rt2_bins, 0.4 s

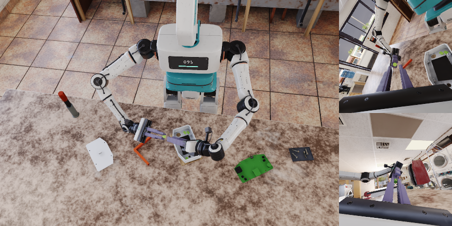R 483 -111 977, 38 84 40, 91 -26 -32, 11. L 510 -55 1001, -38 -82 -43, -43 57 -70, 26. Base. Camera 1091 85 2176, -53 -12 -84, -11 99 -7

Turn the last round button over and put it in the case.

0 129 135 130 133 126 128 240 124 120 124 128 128 128 203 128 128 128
